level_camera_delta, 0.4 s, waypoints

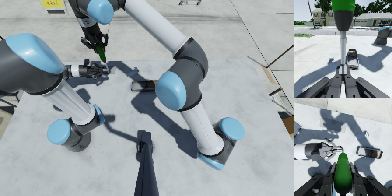R -256 503 560, 1 100 1, 98 -1 21, 31. L -279 683 557, 95 24 20, 21 0 -98, 2. Camera 845, 0 89 46, 100 0 0

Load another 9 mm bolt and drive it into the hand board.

R500500500499482500490 L500500500500500500498
